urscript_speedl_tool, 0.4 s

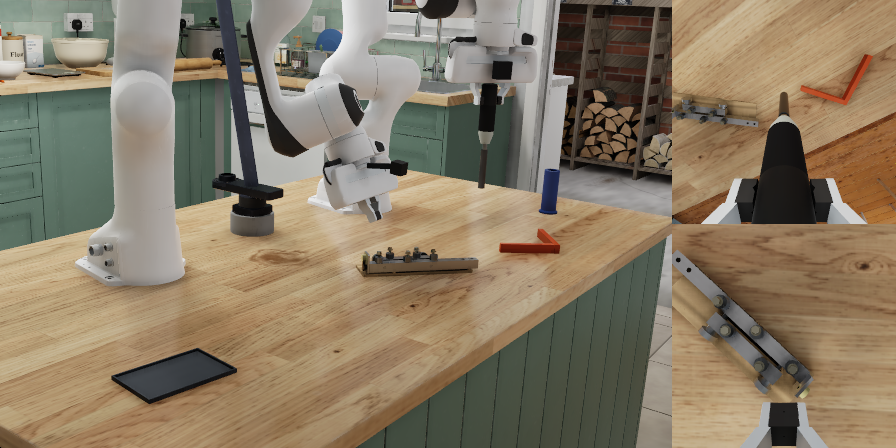R 90 418 1583, 39 88 -26, -57 1 -82, 0. L 327 203 1750, 0 100 0, 93 0 36, 33. Camera 1295, 1 27 96, 100 -3 0

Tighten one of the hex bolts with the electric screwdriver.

speedl(in_tool([-0.031, 0.024, 0.021, 0.18, 0.64, -0.27]), a=5) # right
rq_move(255) # right
speedl(in_tool([-0.135, -0.184, 0.029, 0.00, 0.01, 0.28]), a=5) # left
rq_move(254) # left
